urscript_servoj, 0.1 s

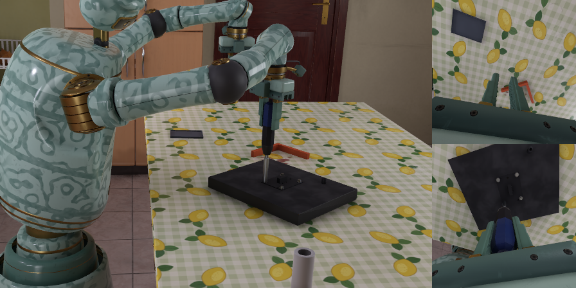R joints 123 23 -89 83 -119 122 -15, 576 -97 199, 0 0 -100, 57 -82 0, 31. L joints 139 55 -107 83 151 -125 -17, 570 380 232, 0 0 -100, 100 4 0, 20. Torso joints 164. Base. Camera 211 -1537 617, 15 94 -31, 99 -14 4
servoj([2.1401, 0.3931, -1.5509, 1.4509, -2.0734, 2.1278, -0.2592]) # right
rq_move(182) # right
servoj([2.4247, 0.9565, -1.8757, 1.4419, 2.6288, -2.1897, -0.2998]) # left
rq_move(209) # left
set_torso([0.164])
set_base([0.000, 0.000, 0.0000])

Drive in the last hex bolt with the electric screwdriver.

servoj([2.1311, 0.3938, -1.5511, 1.4545, -2.0772, 2.1195, -0.2523]) # right
rq_move(206) # right
servoj([2.4239, 0.9549, -1.8755, 1.4391, 2.6289, -2.1898, -0.3010]) # left
